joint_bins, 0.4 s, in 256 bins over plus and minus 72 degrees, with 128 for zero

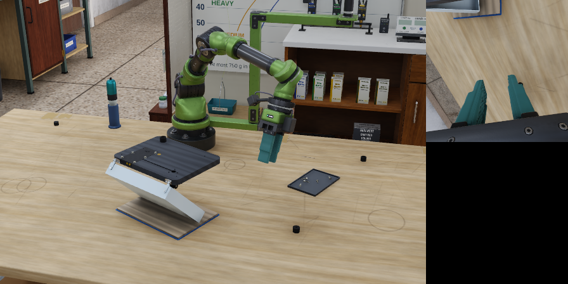R joints -31 45 29 58 -70 95 -43, 452 347 190, 31 -16 -94, -90 26 -34, 34. Camera 1824 575 840, -88 -24 -40, -26 97 -1

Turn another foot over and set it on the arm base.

125 157 134 92 144 123 139 94
